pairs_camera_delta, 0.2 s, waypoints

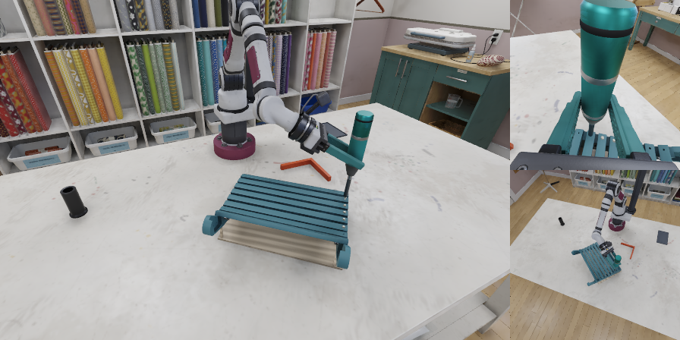R 243 -26 654, 88 46 15, -15 56 -82, 38. Camera 564, 0 -83 -56

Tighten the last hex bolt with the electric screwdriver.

position x=+0 y=+0 z=+0 rotation rx=-0.2 ry=-0.1 rz=+0.1 grip=-38
